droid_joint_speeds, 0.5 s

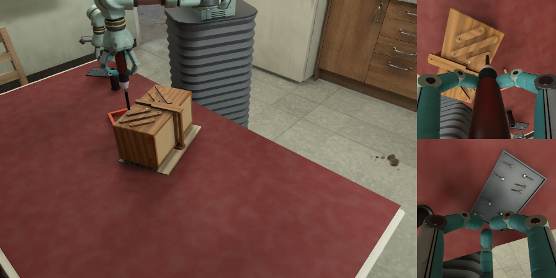R joints 70 39 -86 92 -132 90 -30, 527 -192 74, 6 9 -99, -53 -84 -11, 11, tips 0 -14 133, 12 7 132, -12 7 133. L joints 120 59 -120 71 -112 111 -18, 516 508 330, 1 1 -100, 99 17 1, 27, tips 0 24 132, 18 -9 132, -18 -9 132. Torso joints 396. Base. Camera 634 1547 835, -29 -74 -61, -93 37 -1

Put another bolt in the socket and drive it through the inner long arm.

[0.00, 0.00, 0.00, 0.00, 0.00, 0.00, 0.00, 0.92, 0.000, 0.000, 0.000, 0.000, 0.000, 0.000, 0.000, 0.000, 0.000, -0.02, 0.00, 0.01, 0.01, 0.00, -0.02, 0.02, 0.91, 0.000, 0.000, 0.000, 0.000, 0.000, 0.000, 0.000, 0.000, 0.000, 0.000, 0.000, 0.000, 0.000]
